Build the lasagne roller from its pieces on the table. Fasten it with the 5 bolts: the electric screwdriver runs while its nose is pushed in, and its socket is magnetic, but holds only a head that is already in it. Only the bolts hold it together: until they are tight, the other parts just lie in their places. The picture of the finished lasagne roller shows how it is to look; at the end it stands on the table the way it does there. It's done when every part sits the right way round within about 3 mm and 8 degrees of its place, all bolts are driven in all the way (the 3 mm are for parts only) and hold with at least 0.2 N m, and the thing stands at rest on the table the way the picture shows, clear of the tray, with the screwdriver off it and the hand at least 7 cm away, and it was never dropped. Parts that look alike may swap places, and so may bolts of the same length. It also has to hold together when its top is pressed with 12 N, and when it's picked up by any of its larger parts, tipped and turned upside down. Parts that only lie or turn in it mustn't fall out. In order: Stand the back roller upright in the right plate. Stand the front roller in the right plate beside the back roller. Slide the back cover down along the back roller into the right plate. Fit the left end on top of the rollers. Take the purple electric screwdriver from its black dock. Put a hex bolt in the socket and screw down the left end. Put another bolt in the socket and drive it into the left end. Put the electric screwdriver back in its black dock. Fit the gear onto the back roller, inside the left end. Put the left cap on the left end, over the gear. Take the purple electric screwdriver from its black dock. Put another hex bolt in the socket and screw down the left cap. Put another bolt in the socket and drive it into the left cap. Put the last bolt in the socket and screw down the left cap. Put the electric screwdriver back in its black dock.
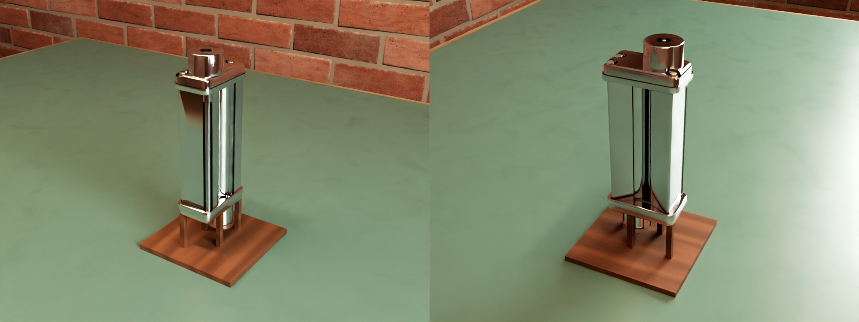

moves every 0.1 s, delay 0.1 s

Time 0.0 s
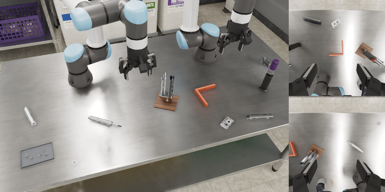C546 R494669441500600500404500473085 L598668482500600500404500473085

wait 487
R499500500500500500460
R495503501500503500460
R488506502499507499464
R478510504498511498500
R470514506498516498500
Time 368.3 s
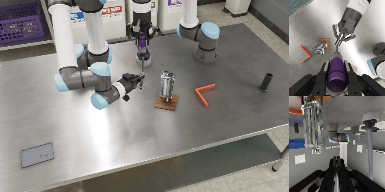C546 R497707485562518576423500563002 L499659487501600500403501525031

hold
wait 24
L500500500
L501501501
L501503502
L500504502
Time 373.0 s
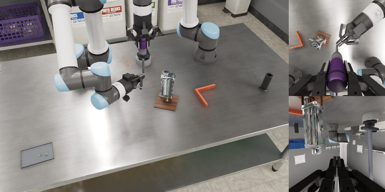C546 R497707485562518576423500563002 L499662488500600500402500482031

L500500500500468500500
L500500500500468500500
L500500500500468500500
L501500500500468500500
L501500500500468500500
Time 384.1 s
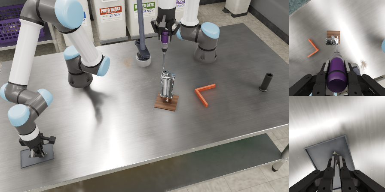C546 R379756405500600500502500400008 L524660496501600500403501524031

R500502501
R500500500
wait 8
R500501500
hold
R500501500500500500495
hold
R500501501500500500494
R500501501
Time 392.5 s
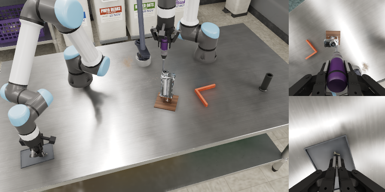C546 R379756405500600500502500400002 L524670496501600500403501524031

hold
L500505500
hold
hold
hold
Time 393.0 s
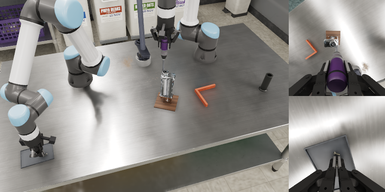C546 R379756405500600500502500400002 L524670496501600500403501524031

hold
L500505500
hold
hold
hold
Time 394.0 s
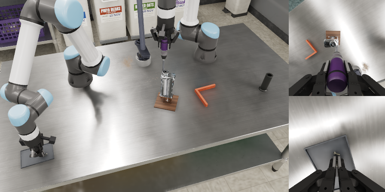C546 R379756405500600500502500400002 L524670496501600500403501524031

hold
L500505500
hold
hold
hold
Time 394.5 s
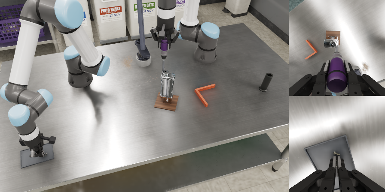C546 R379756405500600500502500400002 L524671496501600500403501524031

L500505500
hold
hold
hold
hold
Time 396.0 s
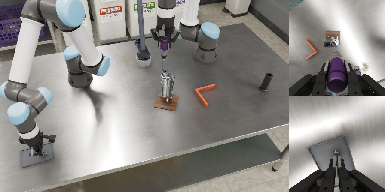C546 R380753405500600500501500400002 L524670496501600500403501524031

R522482515507512496500 L498477500
R531483521510517494500 L496474498
R536485525512520494500 L491476496
R539486527513521494500 L482480493
R540487527514521494500 L472487489
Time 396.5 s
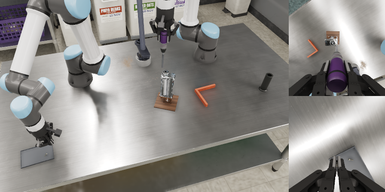C546 R393744415509599512476514404002 L522659496501600499403501524031

R540485527515522495500 L464494486
R540485527516521496500 L461500485
R540486527517521497500 L464504486
R541487528518520498500 L472505489500501501500
R541487527518520498500 L482506493
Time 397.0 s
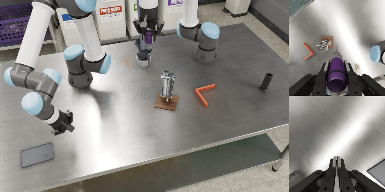C546 R415737429524592531443539428002 L504656489501600500403501524031

R541486527518520499500 L490506496500500501500
R539486527519518500500 L496505498
R539485527519518501500 L500502499
R540485528520518501500 L501500500
R541485528521517502500
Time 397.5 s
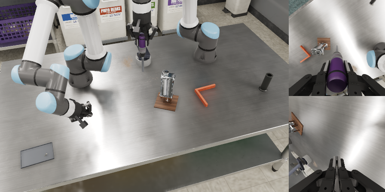C546 R437729444538579548424556468002 L498659487501600500403500525031

R540487527521516502500 L500500500
R540487527521515503500
R540486527522514504500
R540485527523514504500
R539485527523513505500
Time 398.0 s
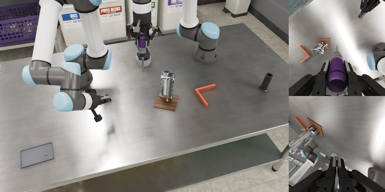C546 R459721459549561563417554514002 L499660487500600500403500525031

R539485527523512506500
R539486526523510506500
R540486526524510506500
R540485526524509506500 L500499500
R538486526523508506500
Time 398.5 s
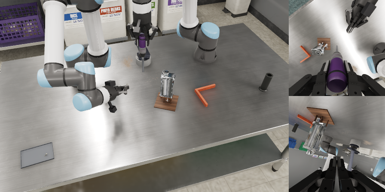C546 R480713474557538573418529549002 L499660487501600500403501525031

R534488522521506506500
R527490518517505505500
R518493512512503503500
R510496507507502502500
R504499502
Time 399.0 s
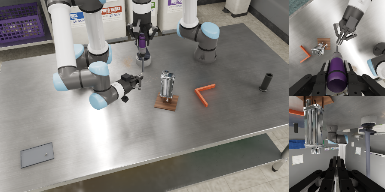C546 R496707485561519577422502562002 L499659487500600500403500525031

R501500500501501500500
R500500500
hold
hold
hold
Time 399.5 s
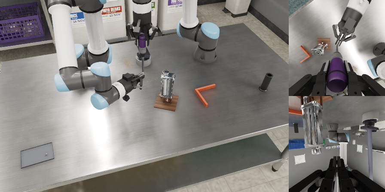C546 R497707485562518576423499563002 L499659487500600500403500525031

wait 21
L500501501
L500502501
L500503502
L501503502
L501504502
L500504501
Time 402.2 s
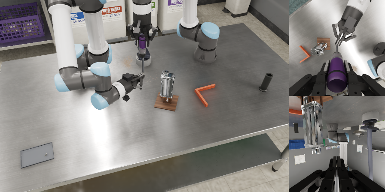C546 R497707485562518576423499563002 L499661487500600500403500525031

L500504500
L500499500
hold
hold
hold
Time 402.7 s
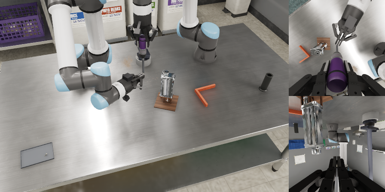C546 R497707485562518576423499563002 L499662488500600500403500525031

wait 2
L500499500500498500500
L500500499500487500500
L500501499500474500500
L501501500500468500500
L501501501499468500500
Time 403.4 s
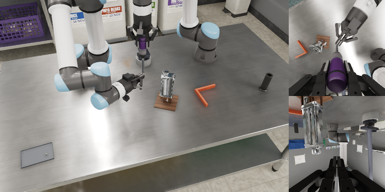C546 R497707485562518576423499563002 L499662487500600501400500505031

L500501501499468500500
L500500500500468499500
L500500500500469500500
L500500500500469500500
L500500500500468500500
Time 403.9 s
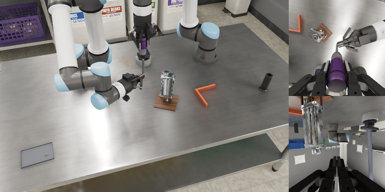C546 R497707485562518576423499563002 L499663488500600500415500447031

L500500500500468500500
L500500500500468500500
L500500500500470500500
L501500500500482500500
L501500500500494500500
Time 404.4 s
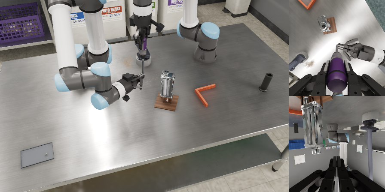C546 R497707485562518576422499563002 L499663488500600500460500408031

hold
hold
R500500500500500500514
R500500500500500500506
hold
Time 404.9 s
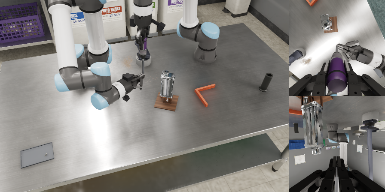C546 R497707485562518576423499563002 L499663488500600500465500406031

hold
hold
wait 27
R499499499 L500498500
R497499497 L500495500
R494499493 L500492500
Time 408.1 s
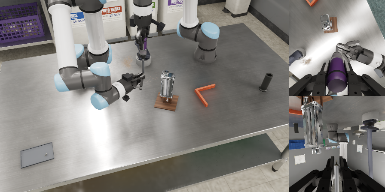C546 R497707485562518576423499563012 L499662488500600500465500406031

R490498488 L501488501500502500500
R486497484499500500496 L505486501500506500500
R481499480498500501500 L510487501500511500500
R475504477496499503500 L516491502500517500500
R469509475492499505500 L522495503500524499500
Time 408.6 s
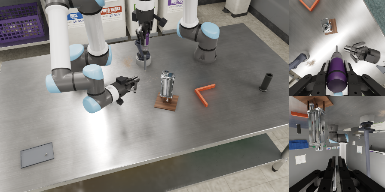C546 R489706477562520576423500564006 L502657488500600500454500411031

R466513474489499506500 L527498503499528499500
R463516474488499507500 L528501504500530500500
R461517474487499508500 L528501504500530500500
R460518473486498508500 L528502504500531499500
R460518473486498509500 L529501504499531499500
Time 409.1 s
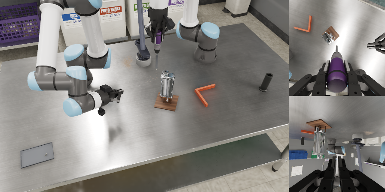C546 R469714463558543570422504562006 L517657490500600500414500448031

R460518473486498509500 L529502504500531499500
R460517472486498509500 L528502504500531499500
R460518472487498509500 L527502503500530500500
R460518472486498509500 L526503503500527500500
R460518472486498509500 L521506502500522499500
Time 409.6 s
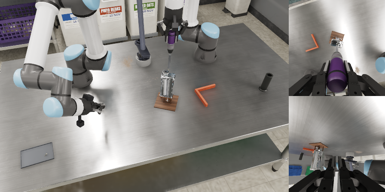C546 R447723448547566558419506559006 L532658492500600499400500504031

R460518472486498509500 L515509502500516499500
R460518473486497509500 L508511501500509499500
R460518473486497510500 L504511500500504500500
R460518472487497510500 L501508500
R460518472487498510500 L500505501
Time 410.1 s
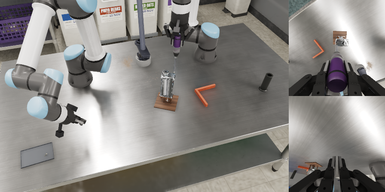C546 R425733433533585541416507553006 L538664493500600500403500525031

R461518472486498510500
R460518472486497510500 L500499500
R460517472487497510500
R460516471487497510500
R459516471486497510500
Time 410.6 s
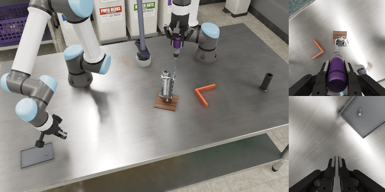C546 R403743417517596521412505548006 L538665493500600499403500525031

R462516473487497509500
R466514476489498509500
R472512480491498508500
R481508486493499506500
R489505492495499504500
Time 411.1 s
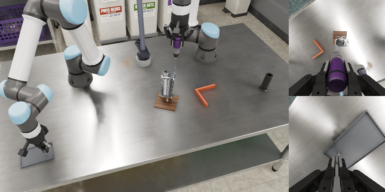C546 R385750405502600504410500544006 L538665493500600499403500524031

hold
R499501500
R500500500
hold
hold
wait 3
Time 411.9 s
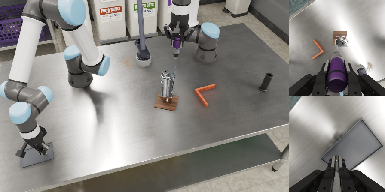C546 R383751403499600500410499543006 L538665493500600499403500524031

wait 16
R500501500
R500503500
R500504499
R500505499
R501505500500499500500
R501505500
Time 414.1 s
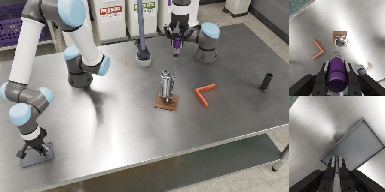C546 R383753403500600500410499543006 L538665493500600499403500524031

R500505499
R499506500
R500505500
R500503500
R500502500
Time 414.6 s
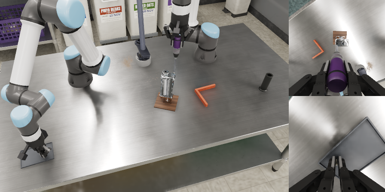C546 R383756403500600500409499542006 L538665493500600499403500524031

R500502500
R500502500
hold
R500501500
R500502500
R500500500
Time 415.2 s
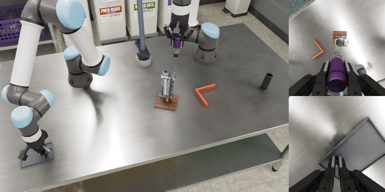C546 R383756403500600500409499542006 L538665493500600499403500524031

hold
hold
hold
hold
hold
R500500500500500500494
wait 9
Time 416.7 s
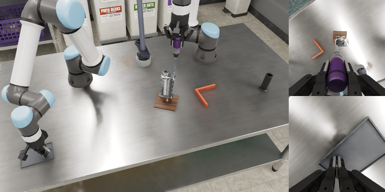C546 R383756403499600500409499542002 L538665493500600499403500524031

hold
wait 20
L500500500
L500502500
L501503500
L501504500
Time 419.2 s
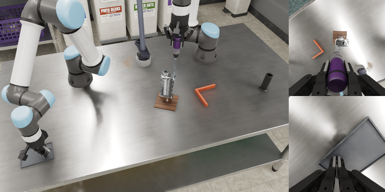C546 R383756403499600500409499542002 L538666493500600499403500525031

L500505500
L500505500
L500504500
L500504500
L500504500
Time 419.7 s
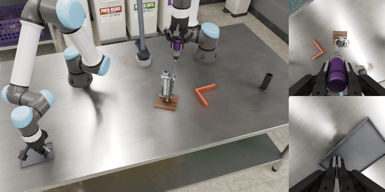C546 R383756403499600500409499542002 L538668493500600499403500525031

L500499500
hold
hold
hold
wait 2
L500500500
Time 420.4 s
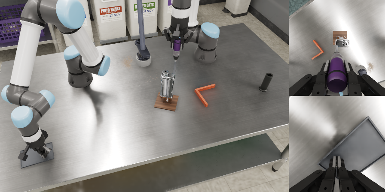C546 R383756403499600500409499542002 L538668493500600499403500524031

L500502500
L500505500
hold
L500504500
hold
L500504500
L500504500
